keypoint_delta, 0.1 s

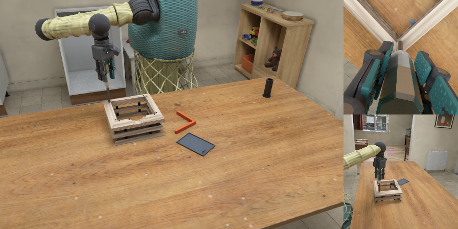R -290 565 1202, 1 100 1, -63 1 -77, 31. Base. Camera 816, 1 54 84, 100 -1 0

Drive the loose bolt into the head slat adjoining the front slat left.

R499504500495500492508500507 B500500500
